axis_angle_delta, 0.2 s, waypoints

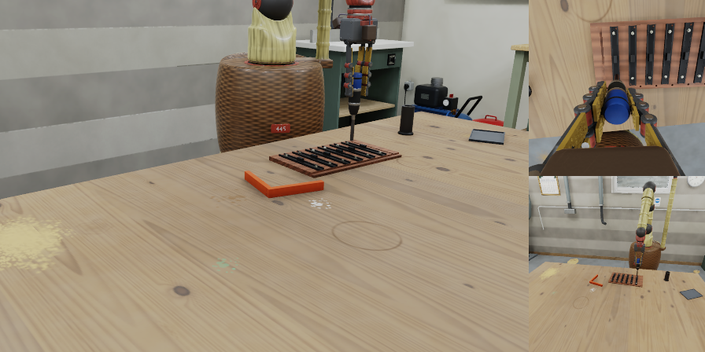R 437 152 171, 1 1 -100, 44 -90 0, 31. Base. Camera 1772 -334 389, -93 17 -32, 17 98 2

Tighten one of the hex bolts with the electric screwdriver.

position: -0.9 -0.6 0.0; rotation: -0.36 0.88 0.32 0.1; gripper: 0.0
base: 0.0 0.0 0.0
